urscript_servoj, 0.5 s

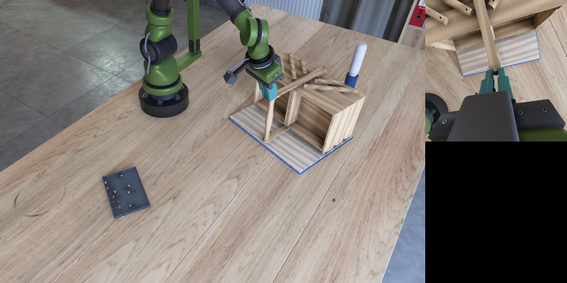R joints 2 9 -8 111 6 71 -112, 379 18 949, 11 35 -93, 94 -34 -1, 11. Camera 708 -728 1533, -41 59 -69, 82 57 1
servoj([0.0301, 0.1504, -0.1445, 1.9293, 0.1115, 1.2342, -1.9540])
rq_move(225)

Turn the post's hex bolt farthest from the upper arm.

servoj([-0.0946, 0.1682, -0.1219, 1.8506, -0.1872, 1.2828, -1.6746])
rq_move(200)
